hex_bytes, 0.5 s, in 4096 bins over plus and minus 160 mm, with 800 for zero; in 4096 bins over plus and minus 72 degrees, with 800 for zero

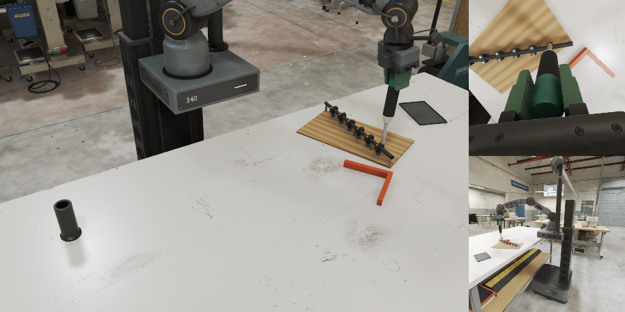R 419 495 1064, 18 98 7, 37 0 -93, 30. Base. Camera 732, 0 57 82, 100 1 0

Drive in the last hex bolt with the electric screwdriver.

7F77FB807800800800FFF800800800
